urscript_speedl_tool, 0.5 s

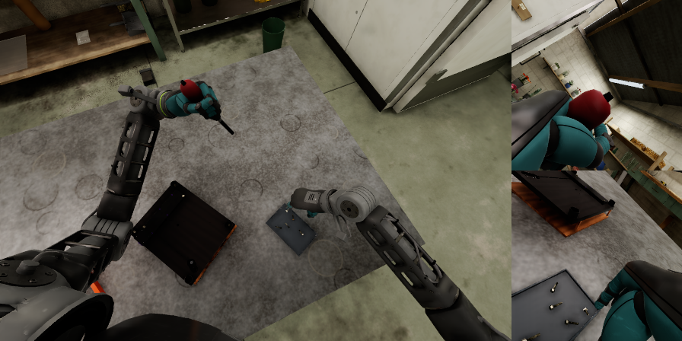R 140 690 130, 2 100 -5, -92 4 40, 38, tips 15 10 127, 16 84 129, 6 44 64, -10 42 57. L -90 368 260, 56 -17 -81, -75 31 -59, 0, tips 35 -64 103, 20 -39 67, 6 -38 67, -10 -35 61. Base. Camera 735, 0 93 36, 100 0 0

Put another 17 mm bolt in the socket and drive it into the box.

speedl(in_tool([-0.002, -0.002, 0.019, 0.00, 0.01, 0.00]), a=5) # right
rq_move(157) # right
set_thumb([0.000, 0.004, 0.000]) # right
set_index([0.000, -0.002, 0.000]) # right
set_middle([0.000, 0.002, 0.000]) # right
set_ring([0.000, 0.002, -0.001]) # right
speedl(in_tool([0.000, 0.000, 0.000, 0.00, 0.00, 0.00]), a=5) # left
rq_move(255) # left
set_thumb([0.000, 0.000, 0.000]) # left
set_index([0.000, 0.000, 0.000]) # left
set_middle([0.000, 0.000, 0.000]) # left
set_ring([0.000, 0.000, 0.000]) # left
set_base([0.000, 0.000, 0.000])
